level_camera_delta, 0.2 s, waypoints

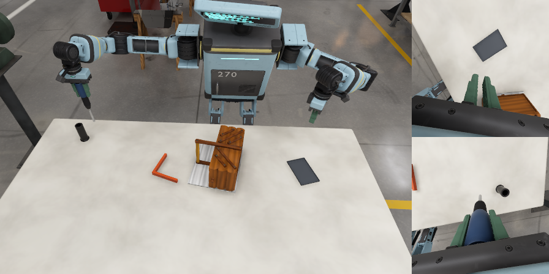R -555 742 1000, 1 100 0, -100 1 5, 34. L 452 770 860, 0 100 0, -54 0 -84, 11. Base. Camera 1823, 0 71 70, 100 0 0

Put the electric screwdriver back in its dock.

R420520520500500499467 L500501501500499501500 B500500500
